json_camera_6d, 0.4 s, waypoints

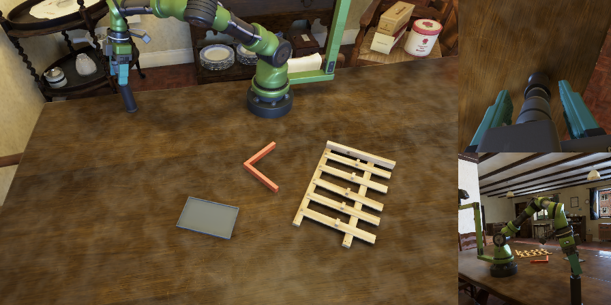R -371 -259 1056, -20 78 60, -59 -58 56, 60. Camera 1508, -4 -67 -74
{"arm": {"position": [-0.371, -0.259, 1.056], "rotation": [-0.783, 0.237, -0.575, -0.588, -0.583, 0.560], "gripper": 0.060}}

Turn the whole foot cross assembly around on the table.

{"arm": {"position": [-0.372, -0.275, 1.038], "rotation": [-0.783, 0.237, -0.575, -0.588, -0.584, 0.560], "gripper": 0.060}}
